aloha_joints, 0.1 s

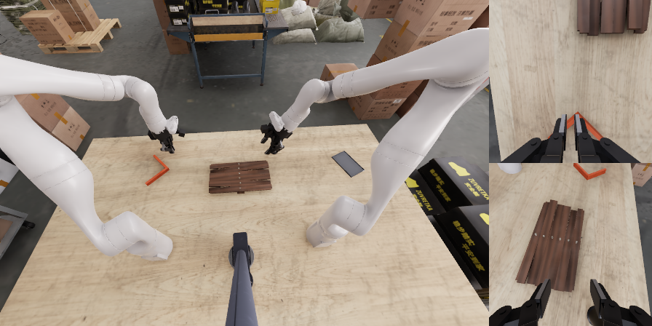R joints -36 36 -61 113 7 38 79, 429 -145 179, 0 47 -88, 98 17 9, 57. L joints -34 37 -56 106 36 57 52, 470 304 151, 0 0 -100, -100 0 0, 11. Camera -89 -5 814, 56 -4 -83, -7 -100 0
[-0.586, 0.644, -0.979, 1.845, 0.629, 1.000, 0.907, 0.13, -0.625, 0.631, -1.069, 1.976, 0.117, 0.670, 1.376, 0.66]

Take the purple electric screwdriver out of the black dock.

[-0.586, 0.644, -0.979, 1.845, 0.629, 0.999, 0.907, 0.13, -0.499, 0.563, -0.962, 1.782, 0.198, 0.908, 1.352, 0.66]
